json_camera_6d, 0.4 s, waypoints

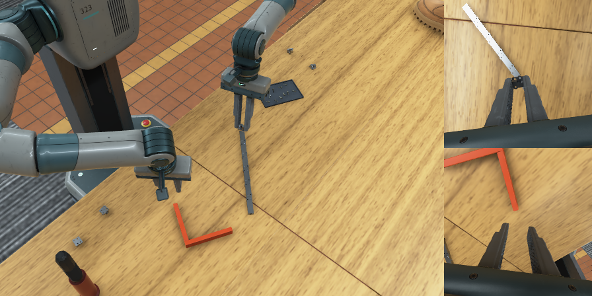R -139 103 1078, -1 41 91, -100 -5 1, 34. L 60 -69 1190, -3 75 66, -90 -31 31, 19. Base. Camera 1020, 0 -61 -79
{"right": {"position": [-0.139, 0.103, 1.078], "rotation": [-0.051, 0.911, -0.409, -0.999, -0.053, 0.008], "gripper": 0.034}, "left": {"position": [0.060, -0.069, 1.190], "rotation": [-0.434, 0.587, -0.683, -0.900, -0.305, 0.310], "gripper": 0.019}, "base": [0.000, 0.000, 0.000]}

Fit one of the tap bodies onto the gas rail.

{"right": {"position": [-0.193, 0.153, 1.084], "rotation": [-0.050, 0.795, -0.605, -0.999, -0.039, 0.031], "gripper": 0.034}, "left": {"position": [0.066, -0.047, 1.254], "rotation": [0.030, 0.787, -0.616, -1.000, 0.025, -0.018], "gripper": 0.000}, "base": [0.000, 0.000, 0.000]}
